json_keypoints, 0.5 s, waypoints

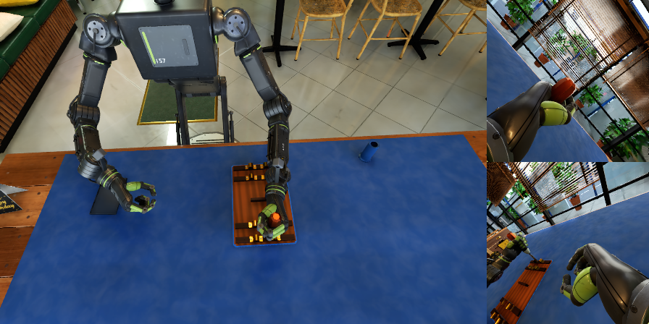R 538 -52 125, -8 90 -42, 100 9 -1, 1, tips 18 35 107, 18 59 108, 6 43 74, -10 40 66, -21 39 60. L 687 249 183, 63 -77 6, -76 -64 -12, 0, tips 35 -64 102, 20 -38 67, 6 -37 67, -9 -33 63, -22 -31 60. Base. Camera 860 225 824, -53 0 -85, 4 100 -2
{"right": {"points": [548.6, -159.9, 175.5, 527.8, -52.5, 125.0, 549.2, -50.6, 124.8], "thumb": [17.7, 34.9, 106.7], "index": [18.4, 59.4, 108.0], "middle": [6.3, 43.2, 74.2], "ring": [-10.1, 40.1, 66.3], "little": [-21.3, 39.1, 59.8]}, "left": {"points": [611.4, 341.5, 175.7, 679.8, 242.5, 182.1, 695.0, 255.2, 184.4], "thumb": [34.9, -64.4, 102.0], "index": [20.2, -38.1, 66.9], "middle": [5.5, -36.5, 67.2], "ring": [-9.0, -32.6, 62.7], "little": [-21.8, -31.2, 60.3]}, "base": [0.0, 0.0, 0.000]}

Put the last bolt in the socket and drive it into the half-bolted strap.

{"right": {"points": [548.4, -159.8, 175.6, 527.6, -52.4, 125.2, 548.9, -50.5, 124.9], "thumb": [17.7, 35.5, 106.7], "index": [18.4, 59.3, 108.0], "middle": [6.3, 43.3, 74.5], "ring": [-10.1, 40.0, 66.4], "little": [-21.2, 38.6, 59.2]}, "left": {"points": [610.3, 341.0, 175.5, 678.7, 242.0, 181.3, 694.0, 254.7, 183.6], "thumb": [34.6, -65.7, 101.5], "index": [20.4, -46.4, 56.3], "middle": [5.4, -46.9, 59.6], "ring": [-10.8, -44.1, 54.2], "little": [-22.8, -40.2, 48.3]}, "base": [0.0, 0.1, 0.000]}
